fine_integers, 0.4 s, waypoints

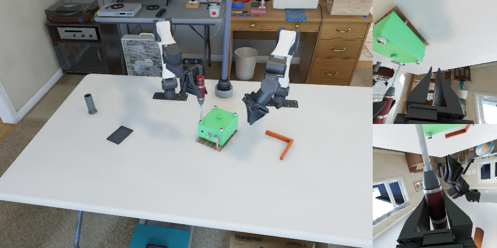R 399 -63 262, 49 84 -25, -86 50 0, 33. L 435 146 161, 32 -56 -76, 87 50 0, 14. Camera 1448 96 979, -75 -17 -64, -18 98 -5
39916,-6277,26195,-9398,16291,7263,3347,43514,14647,16098,12542,21579,-4570,1409

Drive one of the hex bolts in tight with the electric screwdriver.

39566,-6460,27115,-9352,16087,7187,2341,43529,14630,16087,12556,21581,-4565,1409
